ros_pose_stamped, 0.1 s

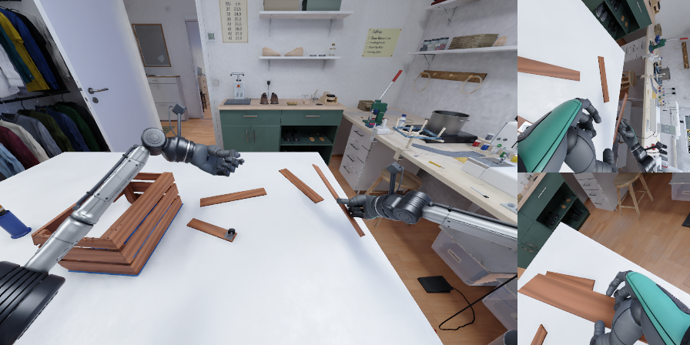R 631 -284 857, 50 75 -43, 53 -65 -54, 28, tips 16 18 107, 16 76 108, 6 45 63, -10 43 56, -22 42 51. L 598 43 1043, -20 -98 -5, -73 11 68, 29, tips 17 -17 107, 16 -77 108, 6 -44 74, -10 -40 66, -22 -39 59. Base. Head 0 23. Camera 170 0 1275, 84 0 -54, 0 -100 0
right_pose: {position: {x: 0.6310, y: -0.2842, z: 0.8567}, orientation: {x: -0.832, y: -0.144, z: -0.366, w: 0.390}}
right_gripper: {position: 0.0281}
right_thumb: {thumb_x: 0.0162, thumb_y: 0.0177, thumb_z: 0.1072}
right_index: {index_x: 0.0164, index_y: 0.0763, index_z: 0.1078}
right_middle: {middle_x: 0.0061, middle_y: 0.0453, middle_z: 0.0632}
right_ring: {ring_x: -0.0102, ring_y: 0.0427, ring_z: 0.0560}
right_little: {little_x: -0.0218, little_y: 0.0415, little_z: 0.0508}
left_pose: {position: {x: 0.5979, y: 0.0428, z: 1.0432}, orientation: {x: 0.632, y: -0.358, z: 0.210, w: 0.655}}
left_gripper: {position: 0.0288}
left_thumb: {thumb_x: 0.0166, thumb_y: -0.0167, thumb_z: 0.1067}
left_index: {index_x: 0.0163, index_y: -0.0774, index_z: 0.1079}
left_middle: {middle_x: 0.0064, middle_y: -0.0436, middle_z: 0.0741}
left_ring: {ring_x: -0.0097, ring_y: -0.0399, ring_z: 0.0659}
left_little: {little_x: -0.0215, little_y: -0.0395, little_z: 0.0593}
base: {forward: 0.0000, left: 0.0000, turn_left: 0.000}
head: {pan: 0.000, tilt: 0.400}

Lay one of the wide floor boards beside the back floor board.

right_pose: {position: {x: 0.6254, y: -0.2375, z: 0.8654}, orientation: {x: -0.813, y: -0.090, z: -0.385, w: 0.428}}
right_gripper: {position: 0.0126}
right_thumb: {thumb_x: 0.0168, thumb_y: 0.0237, thumb_z: 0.1059}
right_index: {index_x: 0.0172, index_y: 0.0702, index_z: 0.1062}
right_middle: {middle_x: 0.0061, middle_y: 0.0448, middle_z: 0.0637}
right_ring: {ring_x: -0.0103, ring_y: 0.0429, ring_z: 0.0557}
right_little: {little_x: -0.0214, little_y: 0.0415, little_z: 0.0512}
left_pose: {position: {x: 0.6019, y: 0.0083, z: 1.0145}, orientation: {x: 0.600, y: -0.271, z: 0.220, w: 0.720}}
left_gripper: {position: 0.0296}
left_thumb: {thumb_x: 0.0156, thumb_y: -0.0157, thumb_z: 0.1067}
left_index: {index_x: 0.0163, index_y: -0.0775, index_z: 0.1080}
left_middle: {middle_x: 0.0064, middle_y: -0.0440, middle_z: 0.0737}
left_ring: {ring_x: -0.0097, ring_y: -0.0400, ring_z: 0.0653}
left_little: {little_x: -0.0215, little_y: -0.0394, little_z: 0.0593}
base: {forward: 0.0000, left: -0.0002, turn_left: 0.000}
